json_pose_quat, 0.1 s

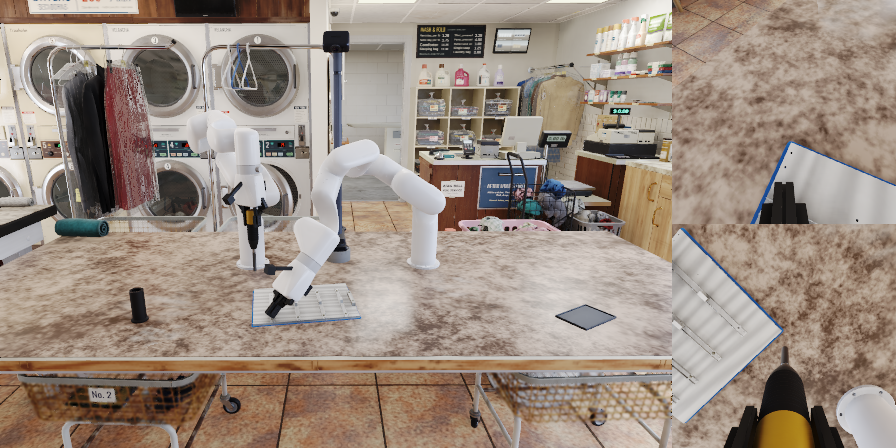R 295 -279 247, 0 2 -100, -57 -82 -1, 35. L 526 -186 40, 39 -59 -71, -84 -55 0, 0. Camera 1715 -6 627, -96 0 -27, 0 100 0
{"right": {"position": [0.295, -0.279, 0.247], "rotation": [0.007, -0.954, 0.300, 0.002], "gripper": 0.035}, "left": {"position": [0.526, -0.186, 0.040], "rotation": [0.182, 0.813, -0.439, 0.336], "gripper": 0.000}}

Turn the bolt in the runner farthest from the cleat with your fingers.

{"right": {"position": [0.295, -0.279, 0.248], "gripper": 0.000}, "left": {"position": [0.526, -0.186, 0.037], "rotation": [0.182, 0.813, -0.440, 0.335]}}
